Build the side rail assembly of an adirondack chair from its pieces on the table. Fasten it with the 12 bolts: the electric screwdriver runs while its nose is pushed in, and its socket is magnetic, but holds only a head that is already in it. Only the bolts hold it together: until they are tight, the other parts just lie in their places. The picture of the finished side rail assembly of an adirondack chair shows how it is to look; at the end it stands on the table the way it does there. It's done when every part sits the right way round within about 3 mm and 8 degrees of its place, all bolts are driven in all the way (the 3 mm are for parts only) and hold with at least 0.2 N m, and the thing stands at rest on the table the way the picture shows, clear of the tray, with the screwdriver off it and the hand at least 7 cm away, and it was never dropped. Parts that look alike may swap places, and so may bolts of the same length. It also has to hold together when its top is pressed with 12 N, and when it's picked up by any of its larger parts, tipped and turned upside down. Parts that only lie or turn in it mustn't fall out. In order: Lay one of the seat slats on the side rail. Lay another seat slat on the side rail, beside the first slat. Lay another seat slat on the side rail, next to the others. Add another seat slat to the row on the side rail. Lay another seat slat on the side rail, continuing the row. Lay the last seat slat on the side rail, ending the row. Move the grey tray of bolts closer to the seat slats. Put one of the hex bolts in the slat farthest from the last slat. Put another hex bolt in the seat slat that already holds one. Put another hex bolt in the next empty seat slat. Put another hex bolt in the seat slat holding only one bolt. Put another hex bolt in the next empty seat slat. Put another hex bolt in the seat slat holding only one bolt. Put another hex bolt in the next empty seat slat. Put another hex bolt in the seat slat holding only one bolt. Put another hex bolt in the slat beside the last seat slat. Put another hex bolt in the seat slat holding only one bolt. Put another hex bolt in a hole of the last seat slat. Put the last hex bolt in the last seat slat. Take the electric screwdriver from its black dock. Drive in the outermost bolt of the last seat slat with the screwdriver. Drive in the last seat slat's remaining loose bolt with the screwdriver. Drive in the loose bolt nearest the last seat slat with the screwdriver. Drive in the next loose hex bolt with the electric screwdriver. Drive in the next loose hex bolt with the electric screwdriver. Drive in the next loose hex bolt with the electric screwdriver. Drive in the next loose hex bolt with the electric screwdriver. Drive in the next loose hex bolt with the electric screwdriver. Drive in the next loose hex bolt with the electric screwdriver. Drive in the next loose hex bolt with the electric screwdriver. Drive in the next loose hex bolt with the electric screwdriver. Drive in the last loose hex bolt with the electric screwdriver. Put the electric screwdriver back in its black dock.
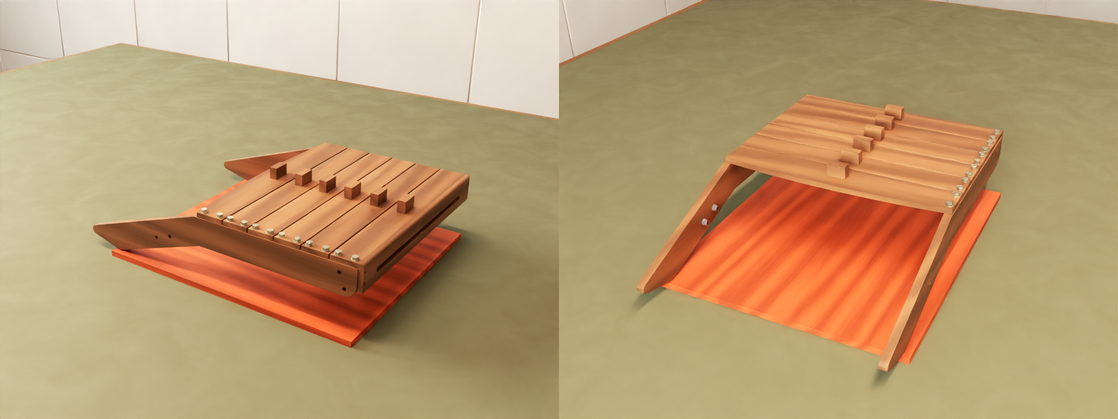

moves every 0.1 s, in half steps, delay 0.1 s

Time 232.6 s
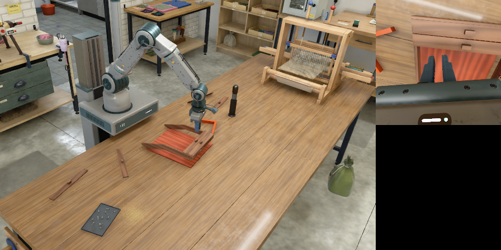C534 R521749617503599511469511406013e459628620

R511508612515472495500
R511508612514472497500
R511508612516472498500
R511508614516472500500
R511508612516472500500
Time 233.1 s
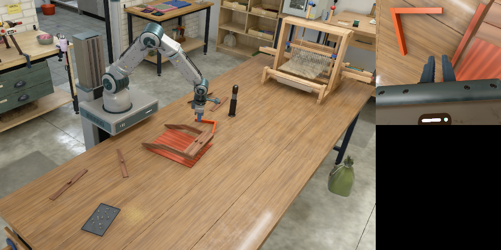C534 R524751642502597522491523403013e463630622

R511506614514472499500
R511506612514472499500
R509506611516472502500
R509508611516472504500
R507508611514474503500
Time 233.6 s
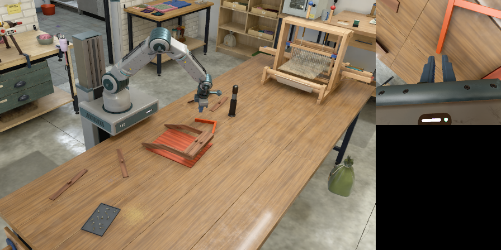C534 R527753673493593536516536408013e475638627

R507508611514474503500
R507508609514472503500e548550523
R509508607516472504500
R509506607516472506500
R507506609514472505500
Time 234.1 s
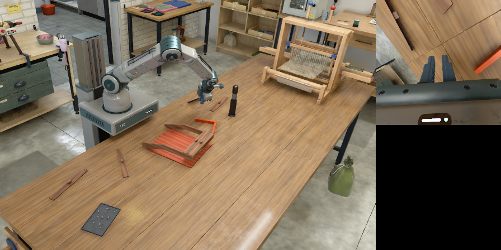C534 R529755701480588543536548420013e487651634

R505508609514474505500
R506508603511476507500
R506508597511476507500
R506514585510478505500
R503522569508484505500
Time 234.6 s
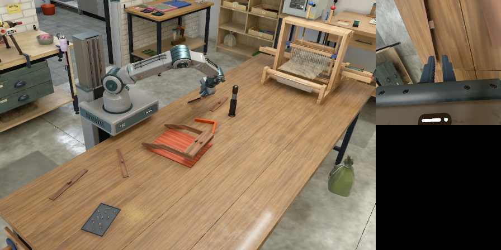C534 R530757725466582546548557433013e496663646

R499528546506490503500
R495534526
R495526510
R498512502500500500500
R500502500
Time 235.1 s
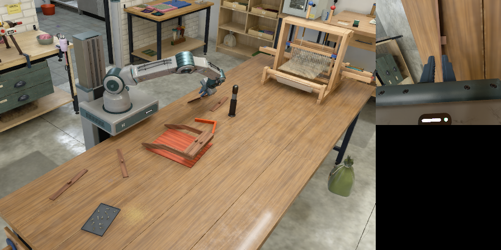C534 R530763736460580546552561440013e500673654

hold
hold
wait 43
R498502500
R493514505
R489528513
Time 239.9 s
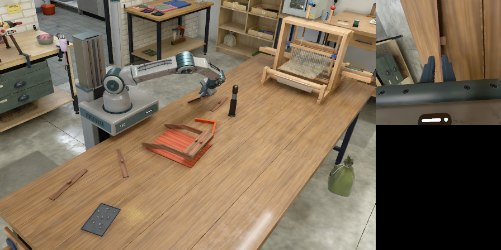C534 R530764736460580546552561440013e501674654

R486534517
R486532515498500498500
R489526511
R491518509
R495510506
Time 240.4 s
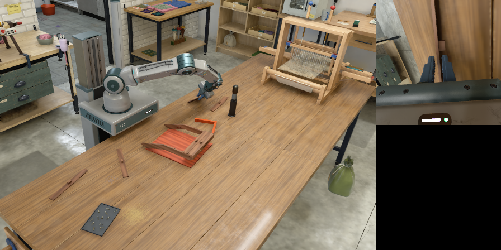C534 R527772740461580545553560439013e502677657

hold
hold
R500500500500500500495
hold
R498500500500500500497
hold
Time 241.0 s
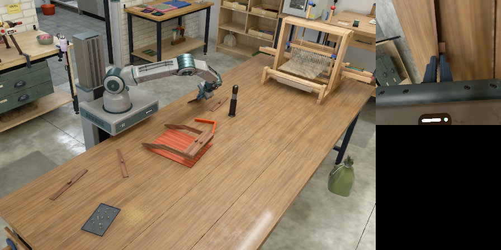C534 R527772740461580545553560439004e502678658

R500498500
R500494500
R500490500
R500484500500500500504
R500480500
